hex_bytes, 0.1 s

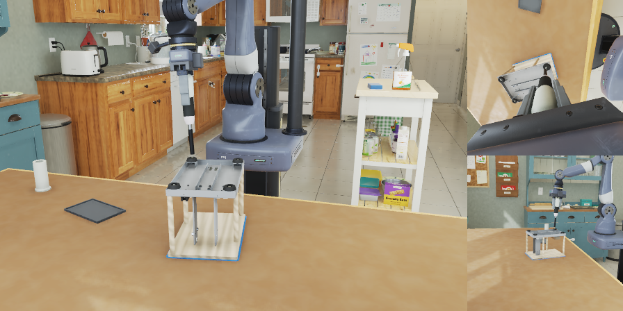R -117 167 1082, 6 99 -11, 11 10 99, 34. Base. Camera 484, 0 28 96, 100 0 0

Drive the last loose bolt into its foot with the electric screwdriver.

80180681E8037F7800FFC800800800
